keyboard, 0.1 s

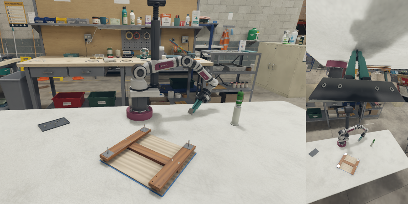R 279 502 1143, -60 70 -40, 55 0 -83, 7. Camera 1278, 1 36 93, 100 -2 0

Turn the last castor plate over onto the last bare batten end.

> x7
